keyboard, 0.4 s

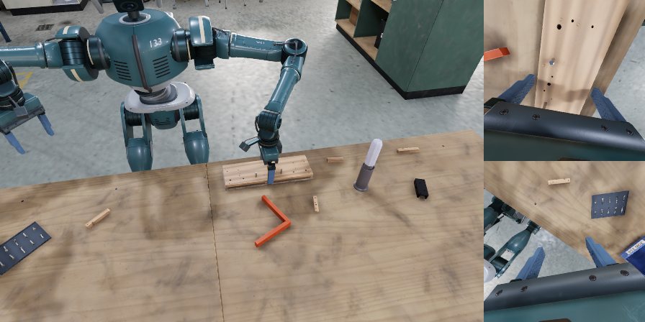R -594 558 661, 0 100 -1, -51 -1 -86, 80. L 72 787 760, 0 100 0, -16 0 99, 110. Base. Camera 819, -1 70 71, 100 2 0

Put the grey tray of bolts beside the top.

L> r35
